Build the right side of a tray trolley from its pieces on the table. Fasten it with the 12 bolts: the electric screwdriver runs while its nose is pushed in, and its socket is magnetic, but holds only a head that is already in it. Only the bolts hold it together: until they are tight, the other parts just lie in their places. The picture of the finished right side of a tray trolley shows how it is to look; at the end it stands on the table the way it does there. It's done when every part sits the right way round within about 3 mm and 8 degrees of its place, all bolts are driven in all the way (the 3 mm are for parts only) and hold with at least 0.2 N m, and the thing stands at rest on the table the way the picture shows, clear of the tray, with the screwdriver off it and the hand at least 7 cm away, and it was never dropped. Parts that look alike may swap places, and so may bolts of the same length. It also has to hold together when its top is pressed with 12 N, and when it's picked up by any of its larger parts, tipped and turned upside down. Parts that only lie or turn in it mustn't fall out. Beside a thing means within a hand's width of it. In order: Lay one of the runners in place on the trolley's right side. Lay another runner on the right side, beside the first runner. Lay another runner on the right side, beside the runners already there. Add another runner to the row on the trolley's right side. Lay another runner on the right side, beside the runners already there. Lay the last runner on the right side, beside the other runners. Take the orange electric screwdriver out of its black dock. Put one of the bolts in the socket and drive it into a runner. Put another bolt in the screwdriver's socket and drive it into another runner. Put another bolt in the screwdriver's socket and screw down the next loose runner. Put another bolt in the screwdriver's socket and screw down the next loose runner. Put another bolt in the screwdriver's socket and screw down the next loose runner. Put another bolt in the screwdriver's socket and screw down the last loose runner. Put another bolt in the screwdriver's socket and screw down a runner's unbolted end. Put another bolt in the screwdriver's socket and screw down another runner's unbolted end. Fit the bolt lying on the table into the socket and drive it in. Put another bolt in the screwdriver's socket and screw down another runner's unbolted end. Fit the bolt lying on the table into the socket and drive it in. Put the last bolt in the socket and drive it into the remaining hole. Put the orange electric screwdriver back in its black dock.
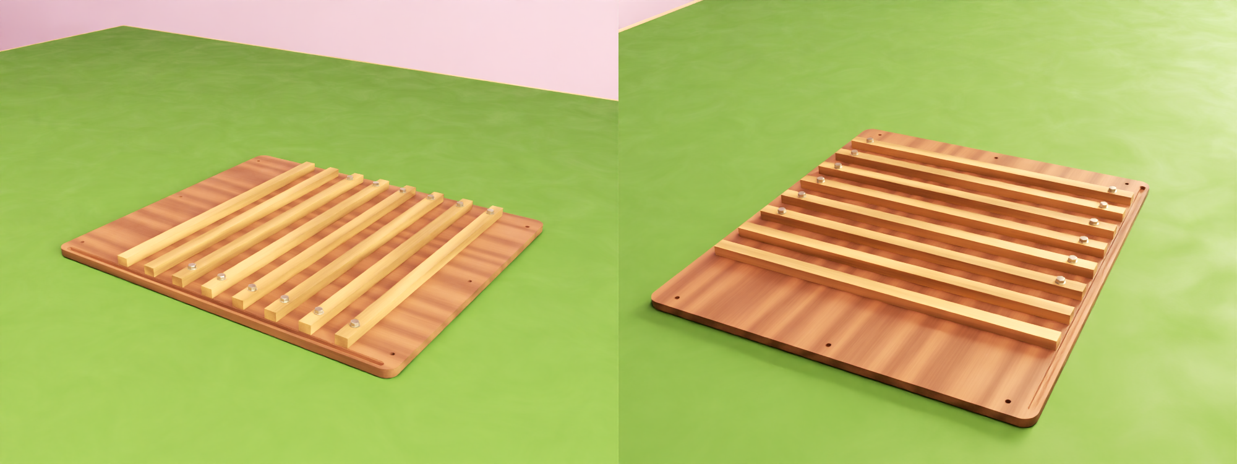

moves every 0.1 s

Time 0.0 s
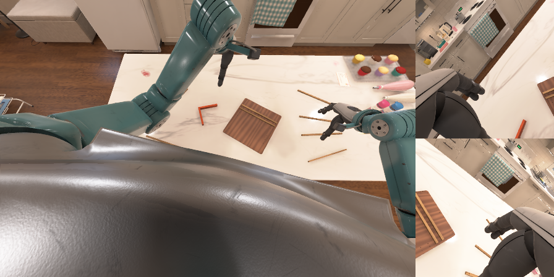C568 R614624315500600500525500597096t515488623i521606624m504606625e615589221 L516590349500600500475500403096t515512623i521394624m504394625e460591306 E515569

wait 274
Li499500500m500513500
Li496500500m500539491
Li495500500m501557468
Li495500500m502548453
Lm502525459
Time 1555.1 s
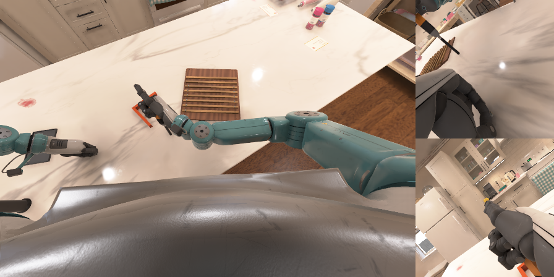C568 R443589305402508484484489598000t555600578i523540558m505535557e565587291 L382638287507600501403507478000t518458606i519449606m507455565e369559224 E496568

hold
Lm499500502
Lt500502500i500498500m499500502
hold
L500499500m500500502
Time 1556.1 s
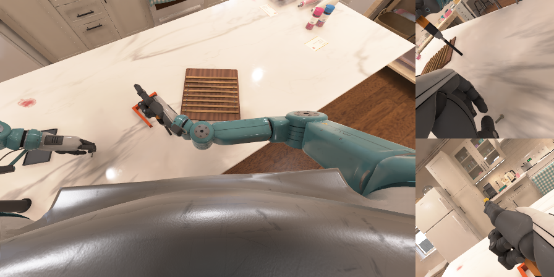C568 R443589305402508484484489598000t555600578i523540558m505535557e565587291 L382632288503600501403503478001t518465606i519441608m506456574e367553225 E496568

L502485506499500503500
L501493503
hold
hold
L500500500
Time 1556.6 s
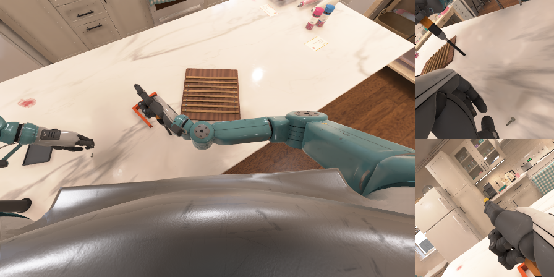C568 R443589305402508484484489598000t555600578i523540558m505535557e565587291 L383628290500600500403500478002t518465606i518441608m506456574e366549225 E496568

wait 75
R500502500
R500503500
hold
R500503500
hold
R500503500
R500503500
R500504500
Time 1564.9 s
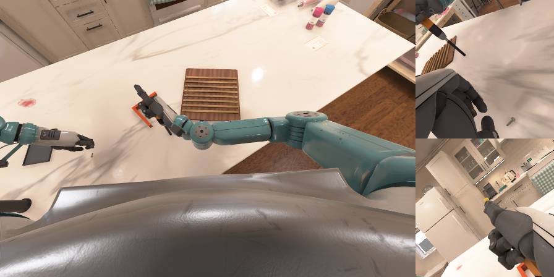C568 R443589306402508484483488598000t555600578i523540558m505535557e565587291 L383628290500600500403500478002t518465606i518441608m506456574e366549225 E496568

hold
hold
hold
Ri500502499
hold
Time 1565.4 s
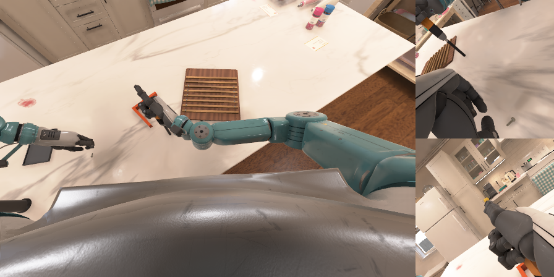C568 R443590305402509484483488598000t555600578i523540558m505535558e565587291 L383628290500600500403500478002t518465606i518441608m506456574e366549225 E496568

hold
hold
Re501510490
Ri500501497m500503495
Rt503499500i500503503m500505505
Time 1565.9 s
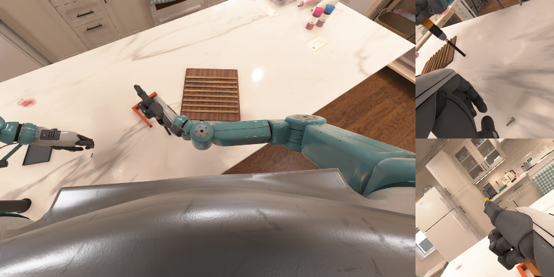C568 R443589305402509484483488598000t555600578i523540558m505535558e565588289 L383628290500600500403500478002t518465606i518441608m506456574e366549225 E496568

Rt504498501i500507513m500511515
Rt508496501i500512518m500515521
Rt507497501i500511515m500514516
Ri500509509m499511509
Ri500505505m499509505
